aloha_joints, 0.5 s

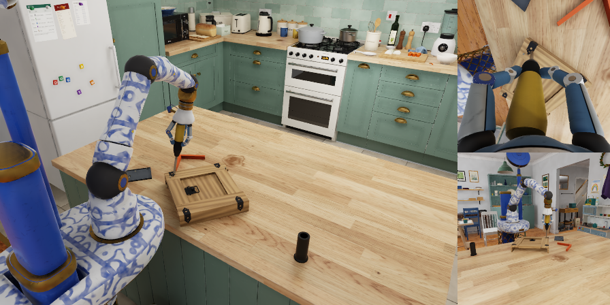R joints -17 38 -3 82 11 71 44, 525 164 205, -20 9 -98, 81 -55 -22, 30, tips 0 -30 146, 18 8 145, -17 7 145. Torso joints 534. Base. Camera -387 -743 868, 71 51 -49, 58 -81 0
[-0.301, 0.657, -0.052, 1.430, 0.185, 1.233, 0.775, 0.21, 0.000, -0.030, 0.146, 0.018, 0.008, 0.145, -0.017, 0.007, 0.145, 0.534, 0.000, 0.000, 0.000]

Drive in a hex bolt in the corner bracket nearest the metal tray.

[-0.253, 0.663, 0.031, 1.421, 0.135, 1.236, 0.452, 0.10, 0.000, 0.006, 0.126, -0.006, -0.015, 0.125, 0.008, -0.016, 0.123, 0.534, 0.000, 0.000, 0.000]
